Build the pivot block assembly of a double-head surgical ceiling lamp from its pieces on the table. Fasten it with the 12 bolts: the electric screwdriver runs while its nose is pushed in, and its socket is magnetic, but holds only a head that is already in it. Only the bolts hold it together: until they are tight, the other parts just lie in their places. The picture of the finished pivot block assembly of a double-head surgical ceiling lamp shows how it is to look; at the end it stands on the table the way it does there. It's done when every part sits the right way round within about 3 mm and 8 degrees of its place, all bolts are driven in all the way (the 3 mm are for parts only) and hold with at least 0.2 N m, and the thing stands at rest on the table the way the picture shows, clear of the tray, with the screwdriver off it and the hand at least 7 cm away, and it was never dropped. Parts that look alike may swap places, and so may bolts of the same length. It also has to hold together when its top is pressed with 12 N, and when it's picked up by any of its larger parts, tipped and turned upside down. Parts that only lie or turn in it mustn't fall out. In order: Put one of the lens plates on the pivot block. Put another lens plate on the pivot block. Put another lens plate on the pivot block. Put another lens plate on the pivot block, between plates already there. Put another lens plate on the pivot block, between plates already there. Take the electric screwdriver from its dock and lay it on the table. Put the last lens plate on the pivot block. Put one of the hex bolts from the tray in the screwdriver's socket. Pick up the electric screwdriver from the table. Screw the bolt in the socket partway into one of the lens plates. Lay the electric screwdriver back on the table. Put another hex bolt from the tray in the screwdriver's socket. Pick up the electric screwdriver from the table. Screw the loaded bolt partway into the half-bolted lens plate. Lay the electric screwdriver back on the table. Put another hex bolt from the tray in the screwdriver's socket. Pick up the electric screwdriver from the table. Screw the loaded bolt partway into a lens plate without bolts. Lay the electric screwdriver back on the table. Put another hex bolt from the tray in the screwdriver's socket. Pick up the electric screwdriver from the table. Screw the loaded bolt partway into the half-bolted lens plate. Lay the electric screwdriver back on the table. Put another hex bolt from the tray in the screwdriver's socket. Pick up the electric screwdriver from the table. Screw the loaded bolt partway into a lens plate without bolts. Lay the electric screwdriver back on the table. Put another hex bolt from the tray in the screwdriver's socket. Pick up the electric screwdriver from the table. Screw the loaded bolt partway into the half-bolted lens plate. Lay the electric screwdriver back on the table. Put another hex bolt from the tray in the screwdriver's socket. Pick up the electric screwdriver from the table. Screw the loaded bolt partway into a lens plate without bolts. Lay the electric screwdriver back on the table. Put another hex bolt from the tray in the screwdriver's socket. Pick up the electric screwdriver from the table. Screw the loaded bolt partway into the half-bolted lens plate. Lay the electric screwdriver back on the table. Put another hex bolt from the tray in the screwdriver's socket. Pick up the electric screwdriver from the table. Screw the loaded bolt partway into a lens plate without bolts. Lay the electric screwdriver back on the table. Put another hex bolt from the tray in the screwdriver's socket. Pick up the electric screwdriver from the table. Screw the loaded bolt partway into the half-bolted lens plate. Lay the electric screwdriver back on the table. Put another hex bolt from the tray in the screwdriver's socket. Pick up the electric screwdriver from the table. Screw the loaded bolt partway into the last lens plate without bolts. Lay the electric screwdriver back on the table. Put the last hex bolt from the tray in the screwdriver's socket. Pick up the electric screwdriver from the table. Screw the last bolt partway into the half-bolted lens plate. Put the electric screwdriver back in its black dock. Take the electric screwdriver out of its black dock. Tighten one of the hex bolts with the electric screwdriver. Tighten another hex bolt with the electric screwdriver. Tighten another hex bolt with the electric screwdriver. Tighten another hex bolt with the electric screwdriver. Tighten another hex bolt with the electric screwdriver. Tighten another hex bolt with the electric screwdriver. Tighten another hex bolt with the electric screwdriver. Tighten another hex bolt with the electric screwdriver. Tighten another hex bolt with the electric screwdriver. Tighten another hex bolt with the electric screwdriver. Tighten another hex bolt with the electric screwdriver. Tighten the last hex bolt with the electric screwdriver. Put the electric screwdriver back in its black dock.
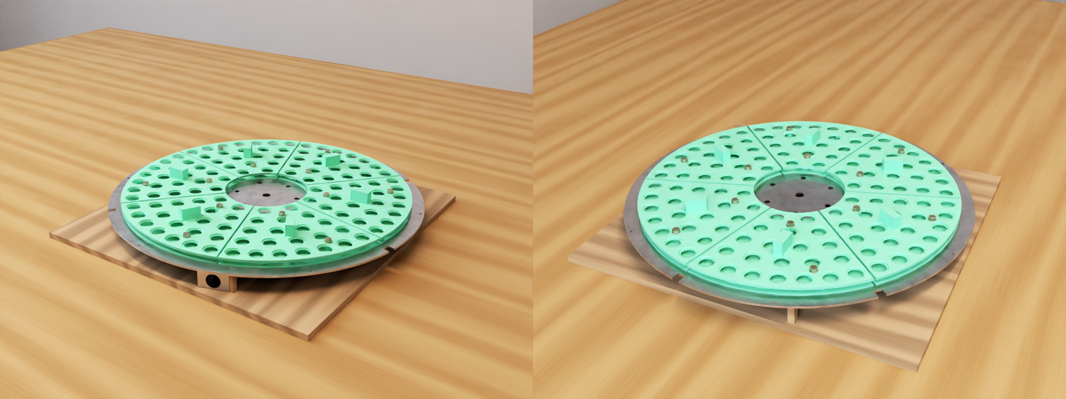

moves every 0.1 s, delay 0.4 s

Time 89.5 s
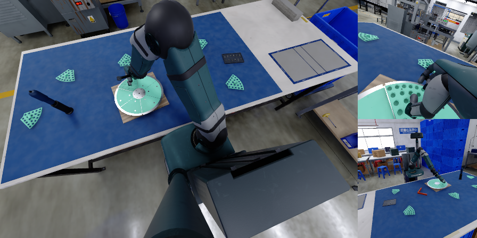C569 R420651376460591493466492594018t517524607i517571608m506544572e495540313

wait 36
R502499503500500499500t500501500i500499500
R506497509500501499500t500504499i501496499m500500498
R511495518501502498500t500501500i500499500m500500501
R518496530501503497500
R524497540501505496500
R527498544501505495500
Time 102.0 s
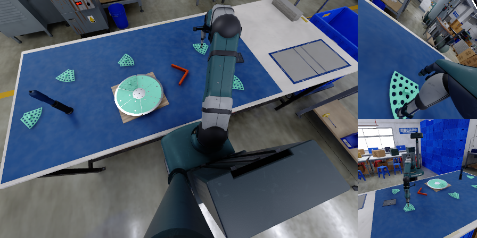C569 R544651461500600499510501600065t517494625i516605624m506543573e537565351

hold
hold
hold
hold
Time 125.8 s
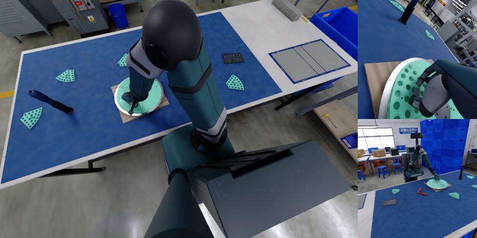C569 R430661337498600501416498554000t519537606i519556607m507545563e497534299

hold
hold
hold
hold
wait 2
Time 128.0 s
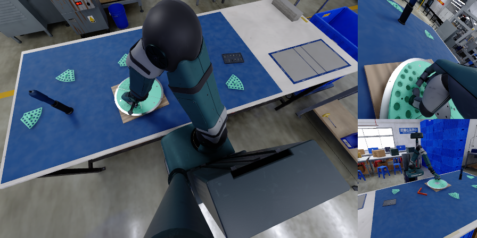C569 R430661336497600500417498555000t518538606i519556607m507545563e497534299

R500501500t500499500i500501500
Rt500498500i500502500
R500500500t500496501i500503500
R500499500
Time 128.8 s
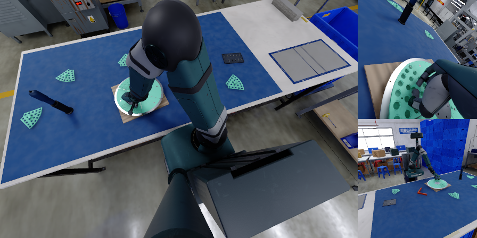C569 R430661336497600500417498555002t518535607i519558607m507545563e497534299

R499483500t499498500i499502500m499500506
R500482500t499496500i499504500m499500506
R500483500
R500489500m500500502
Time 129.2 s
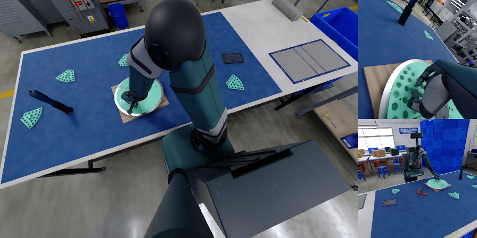C569 R429658336497600500416498555004t518533606i519561607m507544567e498533298

Rm500500501
R500499500
hold
hold
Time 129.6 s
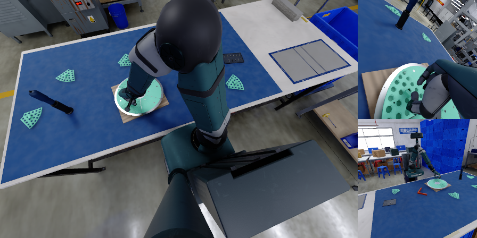C569 R429651336497600500416498555010t517529606i518565607m506544573e503531295

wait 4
R500493500
R500484500
R503470504500501500500
R507460511500503500500
R514461524500507500500
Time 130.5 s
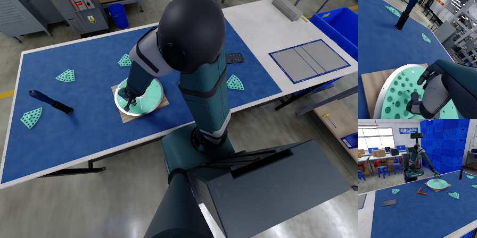C569 R429651336497600500416498555011t517529606i518565607m506544574e504530295

R520469537500510499500
R524477545500512499500
R528480547500512499500
R532482546500512499500
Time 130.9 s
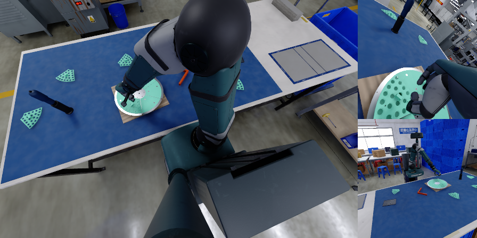C569 R431640338497600500418497557011t517529606i518565607m506544574e512527290

R534482545501512499500
R536483544501512499500
R538483543500512499500
R540484541500512499500
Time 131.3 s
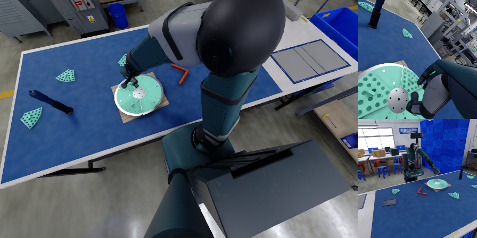C569 R440628354497600500428498569011t517529606i518565607m506544574e518526289

R541484539500512499500
R543483536500512499500
R545483534500512499500
R548483532501512499500
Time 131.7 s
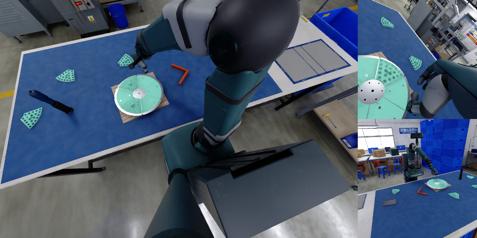C569 R453621372498600500441499580011t517529606i518565607m506544574e522525289

R550484530501512499500
R551485528500512499500
R551484528500512499500
R550484527500511499500
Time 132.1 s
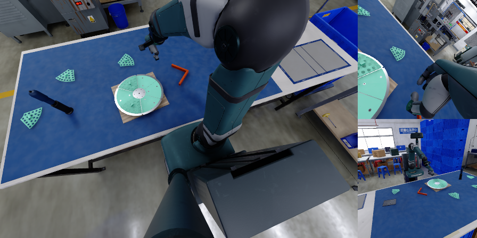C569 R470614386499600500455500589011t517529606i518565607m506544574e524525290

R549485524500511499500
R544488520500510499500
R537490516500508499500
R528493511500506499500
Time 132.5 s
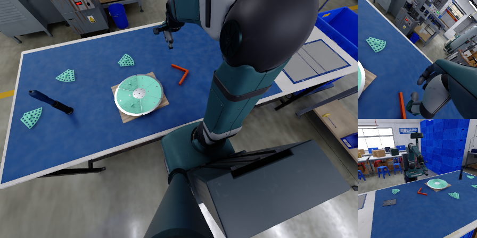C569 R489607397499600500471500596011t517529606i518565607m506544574e526525290

R520495507
R512497504501502500500
hold
R503500501500500500500
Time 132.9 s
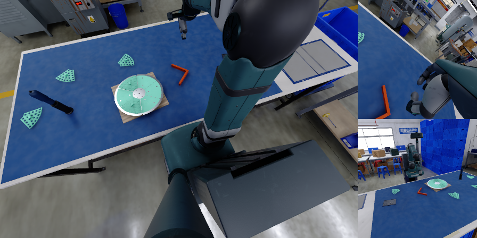C569 R506601405500600499485501599011t517529606i518565607m506544574e528526293

hold
R501500500
hold
hold
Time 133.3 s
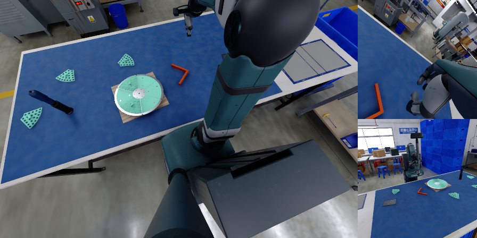C569 R511600407500600500489500599011t517529606i518565607m506544574e528526293

hold
R501500500 B499500497
R504500501500501500500 B498500491
R509500502500502500500 B496500483
R513500502500503500500 B494500476
R515500502500503500500 B492500470
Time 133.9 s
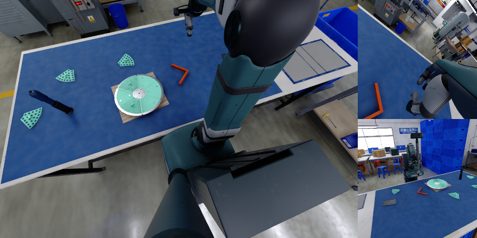C569 R512600407500600500488500599011t517529606i518565607m506544574e528526293

R516499501500503500500 B491500464
R516500502500503500500 B489500457
R516500502500503500500 B488501451
R516500501500503500500 B487501446
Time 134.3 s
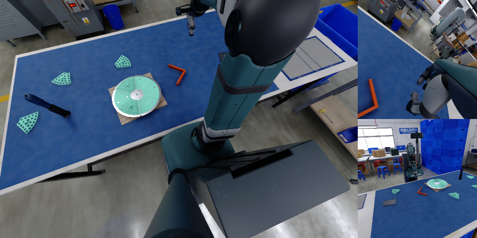C569 R515600408500600500491500600011t517529606i518565607m506544574e529526293

R515500501500503500500 B485501441
R514500501500503500500 B483501436
R514499501 B482501431
R513500501500502500500 B482501427
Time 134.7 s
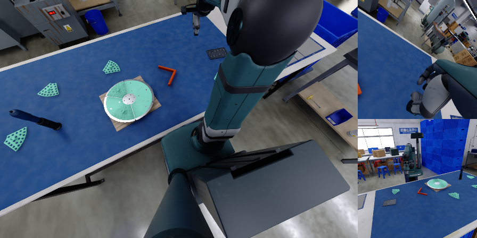C569 R521600408501600500496500600011t517529606i518565607m506544574e530526294

R511500501500502500500 B481501424
R510500500500502500500 B480502421
R510500500 B479502418
R509500500500501500500 B479502416
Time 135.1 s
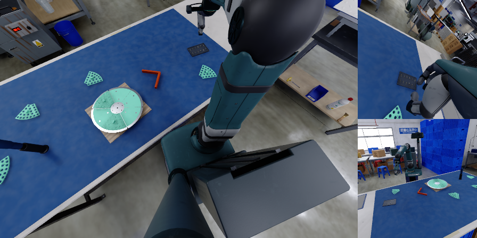C569 R527600409501600500500500600011t517529606i518565607m506544574e530526294

R506500500500501500500 B479502415
R505499500501501500500 B478502413
R504500500 B478502413
R503500499500501500500 B478502413
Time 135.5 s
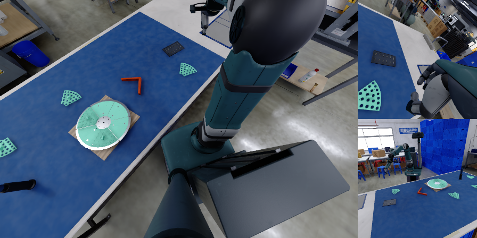C569 R531600409501600499502501600011t517529606i518565607m506544574e531526294

B478502414
R500500500 B478502415
B478502415
R498500500500499500500 B479502418
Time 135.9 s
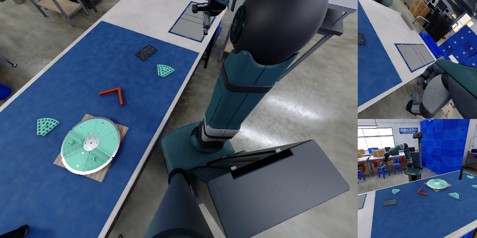C569 R533600409501600500504500600011t517529606i518565607m506544574e531526294

R496500500 B480502420
R494500500500499500500 B481502424
R493500500500498500500 B482502427
R492500500 B483502432
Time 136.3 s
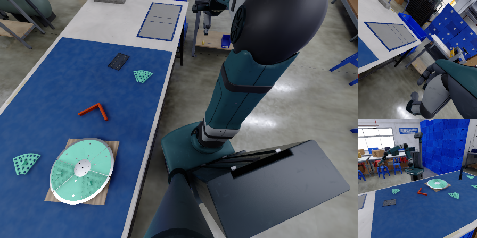C569 R533600409501600500504500600011t517529606i518565607m506544574e531526294

R491499499500498500500 B484502436
R489500499500498500500 B485501442
R488500499500498500500 B486501446
R488500499500498500500 B488501451
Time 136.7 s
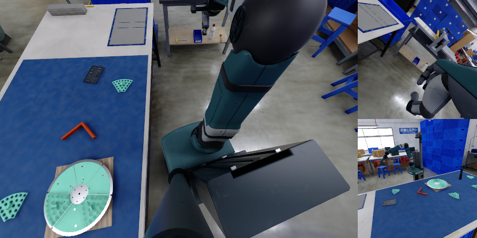C569 R531600409501600499503501600011t517529606i518565607m506544574e531526294

R488500499500498500500 B489501456
R486500499500497500500 B491501464
R485500499500497500500 B493501470
R485500499500497500500 B495501476
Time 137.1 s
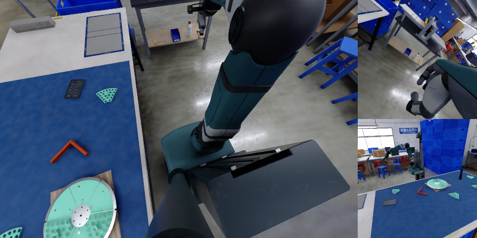C569 R527600409501600500500500600011t517529606i518565607m506544574e530526294

R484500499500497500500 B496501482
R484500498500497500500 B497501489
R484500497500497500500 B498501496
R483500497500497500500 B492501503
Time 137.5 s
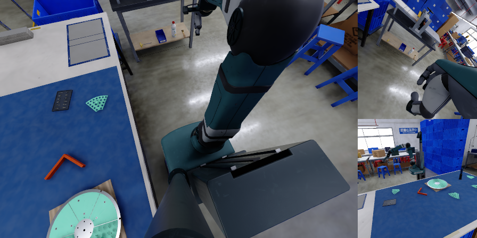C569 R522600408501600500496500600011t517529606i518565607m506544574e529526294

R483500497500497500500 B482501511
R482499495500496501500 B469500522
R478498494500496501500 B458499532
R477499494500495500500 B448499538
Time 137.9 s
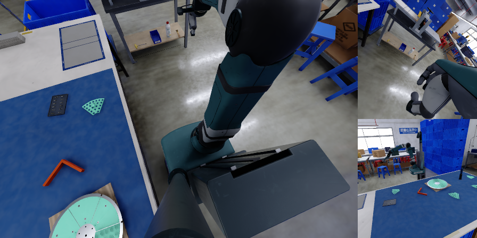C569 R515600408501600500491500600011t517529606i518565607m506544574e529526293

R482499495501496500500 B441498541
R485500496501497501500 B435497545
R488499496500498501500 B432496546
B433496545
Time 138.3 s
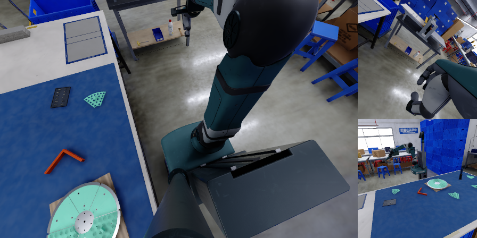C569 R508600406500600499486501599011t517529606i518565607m506544574e528526293

B434496542
R503501502500500500500 B439497538
R507500502500501500500 B445497533
R510500503500502500500 B454497528
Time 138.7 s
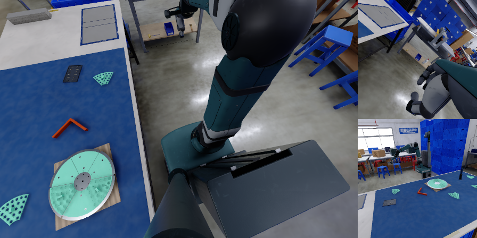C569 R501600405500600500481500598011t517529606i518565607m506544574e527526293

R511501504500503500500 B463498521
R515501505500503500500 B475498512
R518501506500503500500 B487499505
R517501505500503499500 B497499502
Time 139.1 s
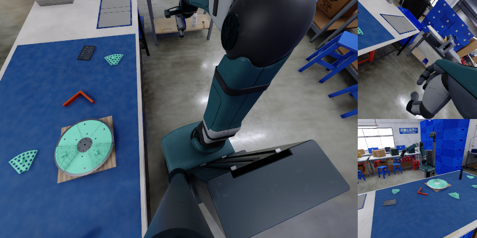C569 R503600405500600500482500598011t517529606i518565607m506544574e528526291

R511501503 B502499506
R501500501 B503499515
R491499498500498500500 B504499525
R484500496500497500500 B504499533
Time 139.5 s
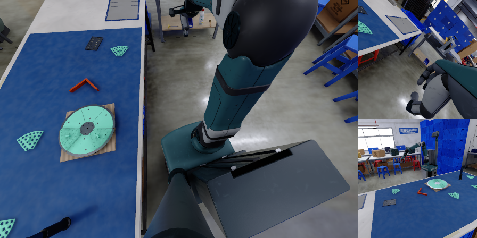C569 R508600407500600500486500599011t517529606i518565607m506544574e528526294

R482500496500496500500 B505499541
R482500496500496500500 B506499547
R483500496500497500500 B508499553
R484500497499497500500 B508499560
